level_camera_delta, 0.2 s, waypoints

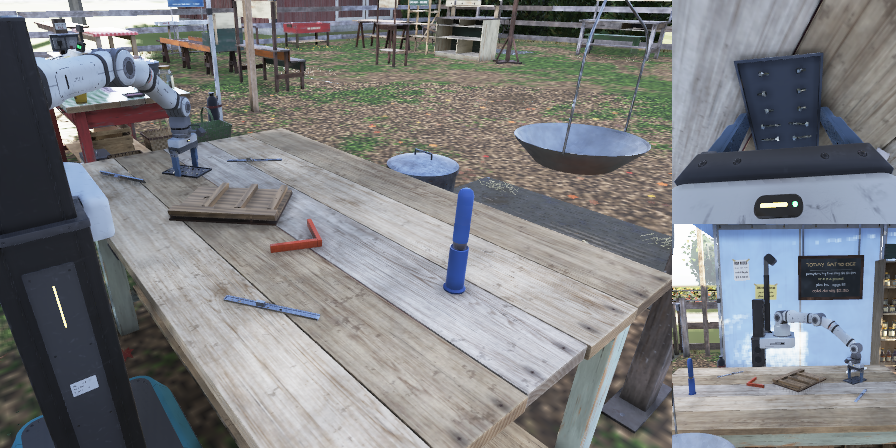R -547 564 1632, 0 100 0, -32 0 -95, 96. Base. Camera 578, 0 44 90, 100 0 0

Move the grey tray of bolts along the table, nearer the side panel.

R498493497500500500490
